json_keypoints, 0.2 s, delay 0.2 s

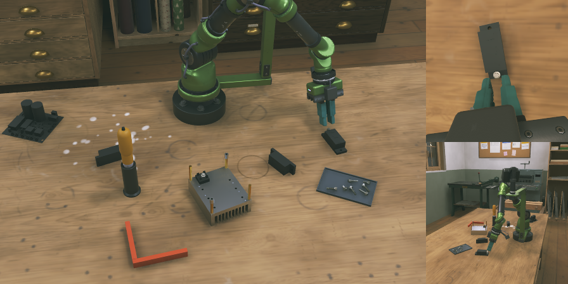R 166 368 50, 32 11 -94, 21 -98 -5, 16. Camera 1372 -139 1070, -74 10 -66, 13 99 0
{"arm": {"points": [128.4, 353.9, 162.6, 162.7, 385.1, 50.4, 170.3, 350.2, 48.8]}}

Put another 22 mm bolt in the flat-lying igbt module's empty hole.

{"arm": {"points": [123.8, 352.5, 183.6, 158.2, 383.5, 71.4, 165.8, 348.6, 69.8]}}
